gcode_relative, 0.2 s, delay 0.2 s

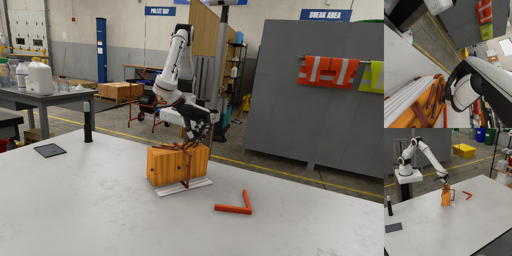R 456 383 159, 6 48 -88, -99 12 0, 0, tips 24 55 154, 27 76 156, 9 62 101, -14 58 89, -30 56 81. Base. Camera 1247 837 503, -81 -51 -30, -56 82 10

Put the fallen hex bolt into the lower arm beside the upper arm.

G91 G1 X0.4 Y-0.9 Z1.3 A3.8 B-0.4 C-0.5 S0.5
